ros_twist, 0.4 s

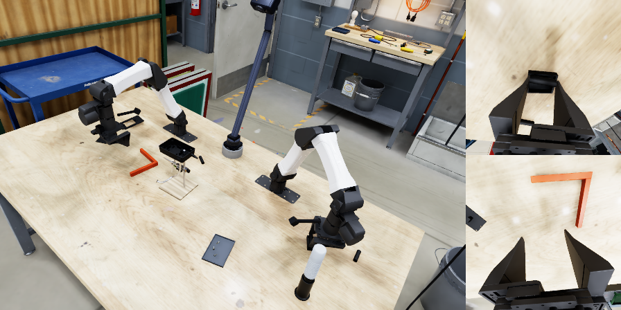R 398 -296 115, -4 1 -100, -2 100 1, 75. L 232 546 34, -15 -10 -98, -86 -48 17, 49. Camera 1019 725 921, -65 -46 -60, -63 77 9

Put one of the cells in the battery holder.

right_twist: {linear: {x: 0.000, y: 0.000, z: 0.000}, angular: {x: 0.00, y: 0.00, z: 0.00}}
right_gripper: {position: 0.075}
left_twist: {linear: {x: 0.000, y: -0.004, z: -0.007}, angular: {x: 0.12, y: -0.20, z: -0.01}}
left_gripper: {position: 0.044}
